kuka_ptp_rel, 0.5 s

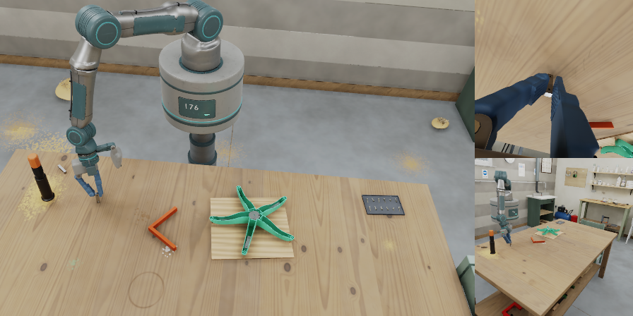R joints 44 70 95 61 19 -128, 478 -331 41, 25 15 -96, -44 90 2, 11. Torso joints 368. Base. Camera 1497 188 1283, -71 -1 -70, -7 100 6

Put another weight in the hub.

PTP_REL {A1 -0.04, A2 -2.04, A3 1.45, A4 -1.44, A5 0.29, A6 1.56}
GRIP(6.0)
